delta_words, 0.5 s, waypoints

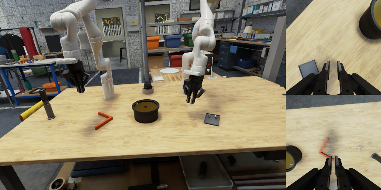R -340 248 711, 0 100 0, -100 0 6, 8. L 251 375 762, -22 96 -18, -66 -2 75, 19. Camera 501, -3 40 92, 100 7 0

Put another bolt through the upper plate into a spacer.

R right 0 open 1 L right 109 down 55 near 23 tipaway 16 ccw 26 tipright 12
